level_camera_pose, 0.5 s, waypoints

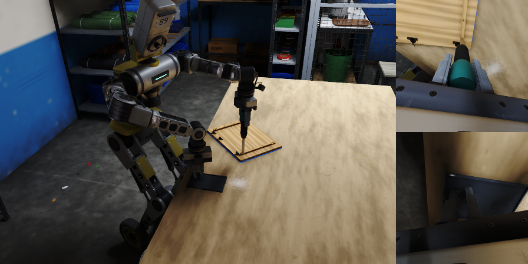R -30 868 1122, 0 100 0, 99 0 11, 15. L 170 707 1269, -1 100 0, 34 0 -94, 36. Base. Camera 888, -2 51 86, 100 4 0
R492717531500600500599500511015 L543677567499600500534500406036 B500500500

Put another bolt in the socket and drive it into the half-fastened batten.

R492718530500600500599500511029 L543678567499600501534501406026
